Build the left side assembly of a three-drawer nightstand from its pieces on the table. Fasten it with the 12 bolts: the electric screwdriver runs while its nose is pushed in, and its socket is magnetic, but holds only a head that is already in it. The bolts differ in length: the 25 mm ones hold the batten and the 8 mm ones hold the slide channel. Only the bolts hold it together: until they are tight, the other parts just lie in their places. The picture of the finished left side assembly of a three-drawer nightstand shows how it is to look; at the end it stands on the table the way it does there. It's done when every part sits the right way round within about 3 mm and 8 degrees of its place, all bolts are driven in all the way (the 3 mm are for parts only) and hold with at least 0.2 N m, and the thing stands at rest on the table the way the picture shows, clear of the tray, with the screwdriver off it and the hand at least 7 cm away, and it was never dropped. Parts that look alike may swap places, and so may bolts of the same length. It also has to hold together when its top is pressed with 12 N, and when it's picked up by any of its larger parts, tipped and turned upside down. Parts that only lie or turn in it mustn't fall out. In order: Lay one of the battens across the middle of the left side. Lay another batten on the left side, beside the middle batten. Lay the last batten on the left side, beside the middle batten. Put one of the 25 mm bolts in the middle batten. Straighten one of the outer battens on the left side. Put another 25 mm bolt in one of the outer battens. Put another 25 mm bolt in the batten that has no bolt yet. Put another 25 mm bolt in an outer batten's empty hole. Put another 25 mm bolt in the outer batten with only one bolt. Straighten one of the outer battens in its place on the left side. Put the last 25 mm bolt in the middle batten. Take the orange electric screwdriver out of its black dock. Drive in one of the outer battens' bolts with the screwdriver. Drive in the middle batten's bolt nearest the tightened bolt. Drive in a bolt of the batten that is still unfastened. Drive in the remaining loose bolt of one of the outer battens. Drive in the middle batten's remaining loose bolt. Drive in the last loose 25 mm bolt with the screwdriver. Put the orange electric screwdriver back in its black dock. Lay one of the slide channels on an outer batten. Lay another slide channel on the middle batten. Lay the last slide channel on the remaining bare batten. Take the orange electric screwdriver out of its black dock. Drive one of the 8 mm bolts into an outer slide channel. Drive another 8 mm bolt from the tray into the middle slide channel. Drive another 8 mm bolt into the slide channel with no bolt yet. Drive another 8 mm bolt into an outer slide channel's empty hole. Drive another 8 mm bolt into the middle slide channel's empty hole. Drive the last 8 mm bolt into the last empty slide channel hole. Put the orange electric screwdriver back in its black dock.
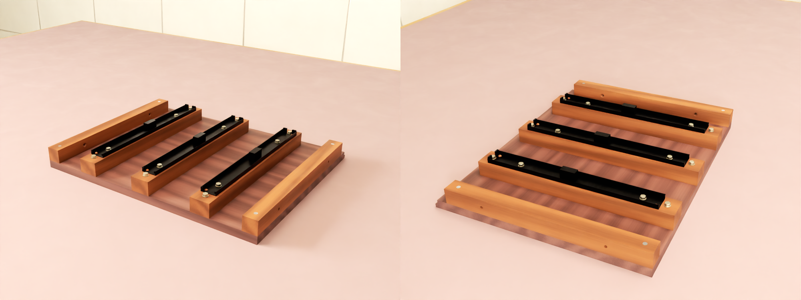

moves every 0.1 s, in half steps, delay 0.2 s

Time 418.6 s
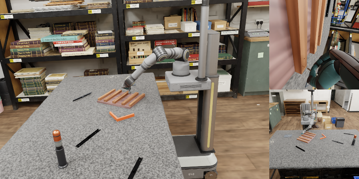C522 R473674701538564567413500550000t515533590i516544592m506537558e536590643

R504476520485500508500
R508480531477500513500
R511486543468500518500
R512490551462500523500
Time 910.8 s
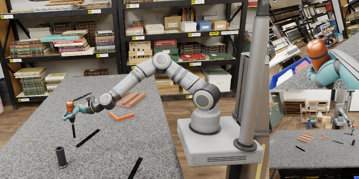C522 R407622483428539443437498578000t513531601i517538604m503535601e523572514

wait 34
R494500499
R485502496
R466504488502500498500
R447506480
R431508476504500498500
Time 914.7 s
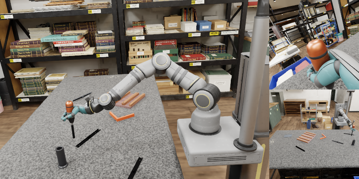C522 R406622482428539442437498578000t513531601i517538604m503535601e523573514

R422510471
R428514472504500498500
R443516476t504514495
R462518484
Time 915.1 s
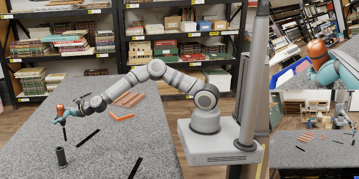C522 R395624478429540443437498577000t513531601i517538604m503535601e516578507

R479516492
hold
hold
hold
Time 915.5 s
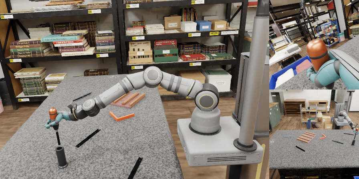C522 R389627476429541443437497577000t513531601i517538604m503535601e511585500

R502498502
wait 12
R502500502
R502504502
R502510502
R502512502
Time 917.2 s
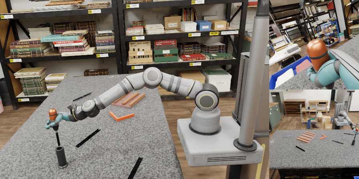C522 R389628476429541443437497577000t513531601i517538604m503535601e511586500

R502512502
R502514502
R502514502
R502514502
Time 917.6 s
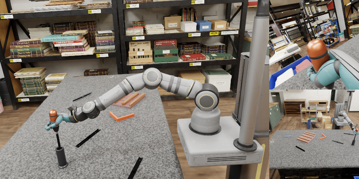C522 R389630476429541443437497577000t513531601i517538604m503535601e511587500

R500512502
R502510502
hold
R502502502
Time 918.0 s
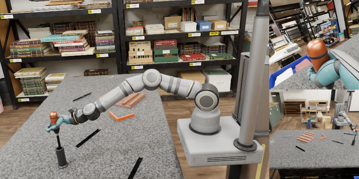C522 R389632476429541443437497578000t513531601i517538604m503535601e510588501

hold
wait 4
R500500500
R500506502
R500518502
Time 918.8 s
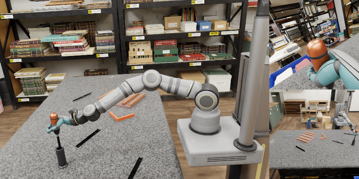C522 R389633476429541443437497577000t513531601i517538604m503535601e510589501

R502534502
R502550502
R502564502
R502568502
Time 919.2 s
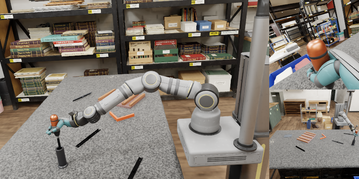C522 R389637476429541443437497577000t513531601i517538604m503535601e510591501

R504564500
R504556500
R502544502
R502534502
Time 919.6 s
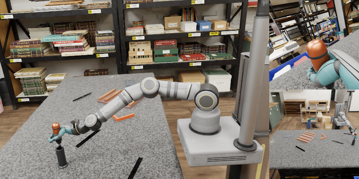C522 R389647476429541443437497577000t513531601i517538604m503535601e508598502

R502528500
R502520500
R500514500500500500500
hold
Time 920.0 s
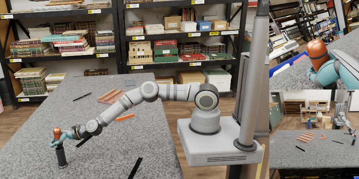C522 R389653476429541443437497578000t513531601i517538604m503535601e508603502

R500510500
hold
hold
Rt502515495
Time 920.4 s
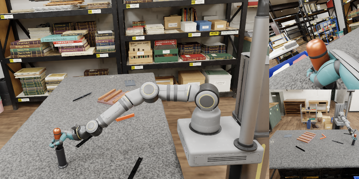C522 R389654476429542444437497578000t514531601i517538604m503535601e507604501

Ri498481489
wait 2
R496508500
R492508501
R494508499
R497508494
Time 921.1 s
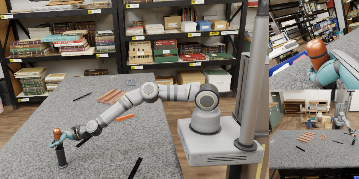C522 R389654476429542444437497578000t514531602i517538604m503535601e507604501

R501508494
R507508493
R509508495
R510508501
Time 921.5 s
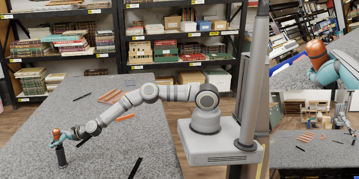C522 R389654476429542444437497578000t514531602i517538604m503535601e507604500

R507508505
R503508508
R499508508
R495508507
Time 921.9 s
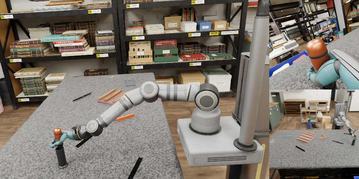C522 R390654476429542444437497578000t514531602i517538604m503535601e508603502

R492508503
R490508499
R496508498
R502508498
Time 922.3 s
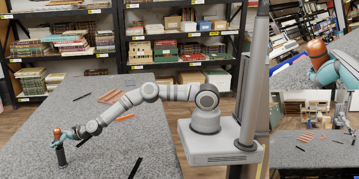C522 R389654476429542444437497578000t514531602i517538604m503535601e507604501

hold
R502508500
hold
hold
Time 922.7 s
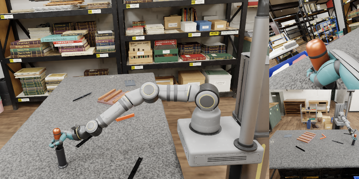C522 R389654476429542444437497578000t514531602i517538604m503535601e507604501

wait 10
Rt501510496i498486492
Rt500503499i500496498
Rt500499500i500501500m500501500
Rt500499500i500502500m500502500
R500508500t500498500i500501500m499503500
Rt500498500i500502500m499503500
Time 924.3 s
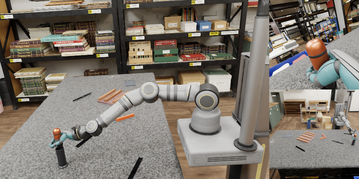C522 R389654476429542444437497578000t514530602i518540604m504536600e507604501

Rt499493501i500509500m498509502
Rt499484502i500518500m499519503
Rt499476502i499523501m499523504
Rt499477501i500523501m499524503
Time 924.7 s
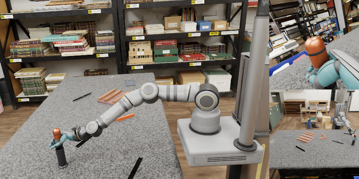C522 R389655476429542443437497577007t514525602i518546604m502543602e507605501

Rt500483501i500520501m502522502
Rt500487500i500516500m502518500
Rt500494500
Rt499499500
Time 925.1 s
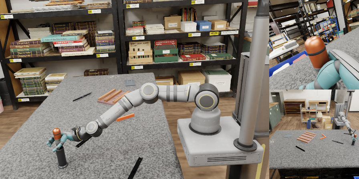C522 R389655476429541443437497578062t513499605i518574606m502572606e507605501

Rt500503500i500501500
Rt500503500m500501500
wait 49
R504498504
R509498507
R516498514
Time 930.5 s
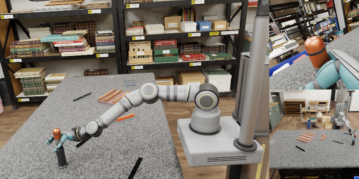C522 R389655476429541443437497578070t513498605i518581605m503580605e507605501

R524496519
R538494530
R551490540e528466567
R564482551
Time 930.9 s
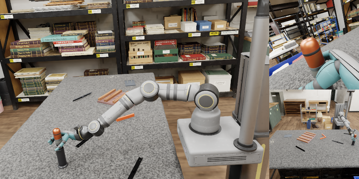C522 R392655478429541443437497578070t513498605i518581605m503580605e508603504

R571470558
R571462556
R562462551
R549468539
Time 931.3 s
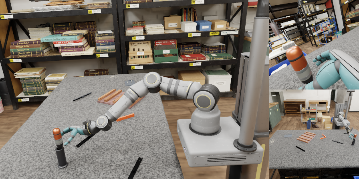C522 R401652486428541444437497578070t513498605i518581605m503580605e513597515

R533476526
hold
hold
hold
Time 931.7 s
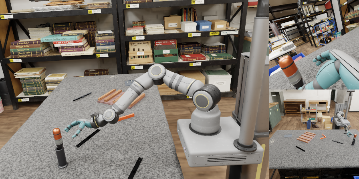C522 R409647492429541443437497578070t513498605i518581605m503580605e520589522

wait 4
Rm500499500
Rt500498500i499503500m500488498
Rt500495499i497506499m501469486
Rt500493499i496507499m502461468
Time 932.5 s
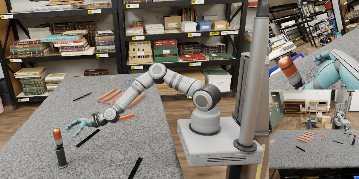C522 R409647492429541443437497578070t513498605i518581605m503579605e520588523

Rt500493499m502471465
R500498502i498503499m501488476
hold
Rm500499495
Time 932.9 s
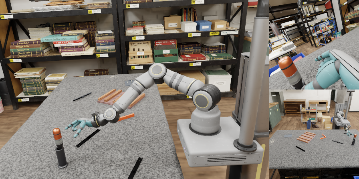C522 R409647492429541443437497578061t513490603i514588604m505538571e520588523

Rm500500496
R500500500
hold
hold
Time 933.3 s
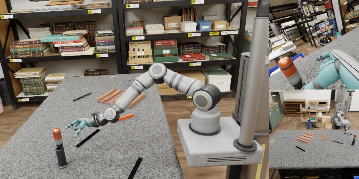C522 R409647492429541443437497578062t513489603i513589604m505537563e521588523

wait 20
R502500500
R510500497500504500500
R523502491502508498500t500503501i500497501
R544508479505516493500t500508501i500492501
R565514468509524489500t500510498i500487495
R588520460512534482500t500511493i500486489
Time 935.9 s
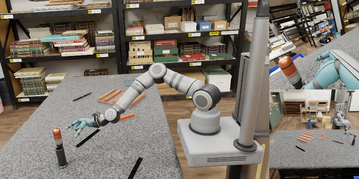C522 R411647492428541444438497578061t513490603i513589604m505537563e521587523

R604524456514540478500t500512487i500489487
R615528452515544476500t500510489i500490492e492456449
R619532452513544474500t500511493i500490497
R621534452513546474500t501510497i501492499
